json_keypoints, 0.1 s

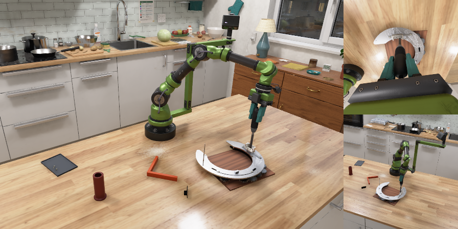R 441 203 217, -1 -15 -99, 100 -2 0, 31. Camera 1101 -796 747, -71 56 -42, 61 79 3
{"arm": {"points": [441.9, 221.0, 335.6, 415.8, 203.2, 217.1, 466.4, 202.3, 216.9]}}

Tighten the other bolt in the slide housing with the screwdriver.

{"arm": {"points": [441.3, 221.1, 331.8, 430.5, 203.2, 213.2, 450.5, 202.8, 213.2]}}
